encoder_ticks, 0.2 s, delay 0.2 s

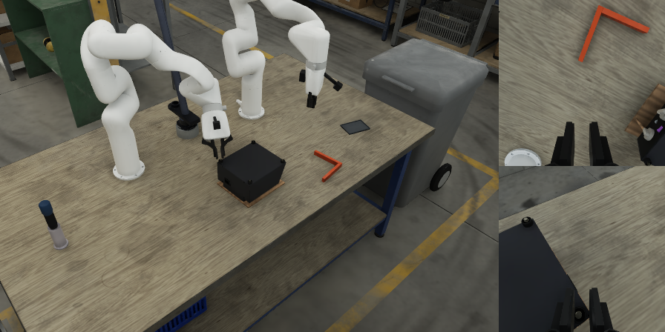R joints 37 -9 24 148 -56 57 132, 356 -93 156, 66 -35 -67, -50 -86 -4, 14. L joints 7 -19 -3 131 -1 67 33, 440 308 259, 2 -1 -100, 49 -87 1, 14. Camera 1377 -847 1172, -57 50 -65, 66 75 1
2470,1941,2325,3730,1406,2696,3546,14,2128,1832,2010,3539,2038,2809,2425,14

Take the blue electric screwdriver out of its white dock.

2460,1837,2279,3767,1560,2742,3494,23,2128,1832,2010,3539,2038,2809,2425,14
